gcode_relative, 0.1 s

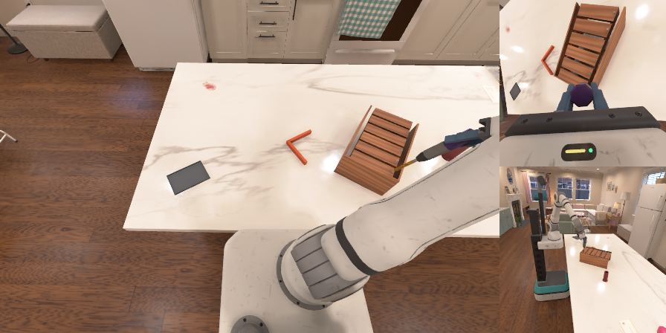R 371 -418 288, 43 33 -84, -8 -91 -40, 30. Base. Head 0 58. Camera -7 149 759, 53 0 -85, 0 -100 0

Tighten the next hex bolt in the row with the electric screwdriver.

G91 G1 X7.1 Y5.9 Z7.1 A-3.3 B0.2 C0.0 S0.0
